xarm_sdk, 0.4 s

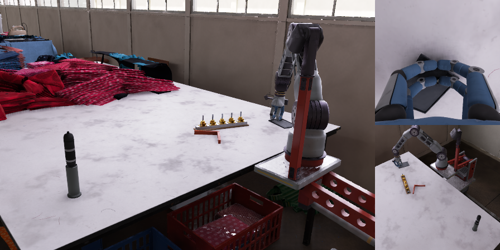R 735 -398 6, 5 1 -100, 31 -95 1, 0, tips 18 -7 131, 18 7 131, -18 10 132, -18 -10 132. Base. Camera -368 1283 635, 71 -63 -33, -66 -75 2
arm.set_servo_cartesian([734.9, -398.4, 6.2, 179.7, -2.8, 18.0])
arm.set_gripper_position(0)
arm.move_thumb(18.3, -7.2, 130.8)
arm.move_index(18.4, 6.9, 130.7)
arm.move_middle(-18.4, 9.7, 131.9)
arm.move_ring(-18.4, -9.8, 131.9)
base.move(0.0, 0.0, 0.0)

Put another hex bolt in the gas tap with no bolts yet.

arm.set_servo_cartesian([734.9, -398.3, 10.8, 179.7, -2.8, 18.0])
arm.move_thumb(18.3, -7.2, 129.8)
arm.move_index(18.4, 6.0, 130.4)
arm.move_middle(-18.4, 5.7, 129.9)
arm.move_ring(-18.4, -5.8, 129.9)
